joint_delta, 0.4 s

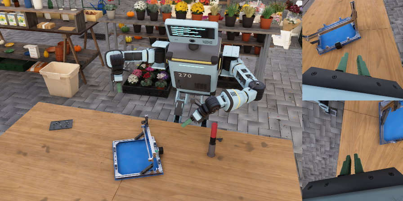R joints 127 64 -76 97 -84 110 -81, 495 -402 262, -2 0 -100, 90 43 -2, 11. L joints 112 35 -86 89 105 -46 123, 606 40 152, 20 -71 -67, -94 6 -35, 27. Torso joints 365. Base. Camera 1998 261 1190, -81 -25 -53, -28 96 -2

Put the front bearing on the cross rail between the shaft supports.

R503499501499501503500500 L559559491509538277271500 T498
